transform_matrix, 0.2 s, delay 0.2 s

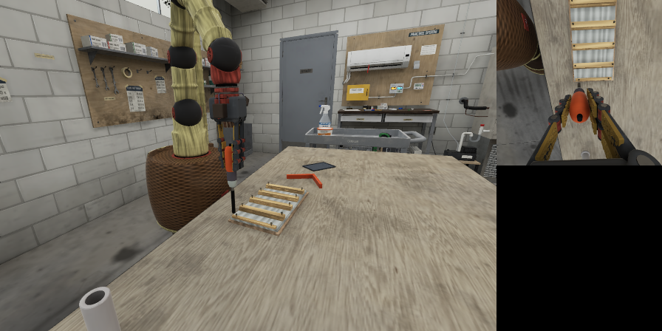R 403 -280 964, 0 0 -100, 100 -8 0, 34. Base. Camera 712 -817 1141, -41 86 -29, 91 42 -3
matrix: 0.079 0.997 0.001 0.403 0.997 -0.079 0.000 -0.280 0.000 0.001 -1.000 0.964; gripper: 0.034
base: 0.000 0.000 0.000

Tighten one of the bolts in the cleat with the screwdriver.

matrix: 0.079 0.997 0.003 0.403 0.997 -0.079 0.000 -0.278 0.000 0.003 -1.000 0.962; gripper: 0.000
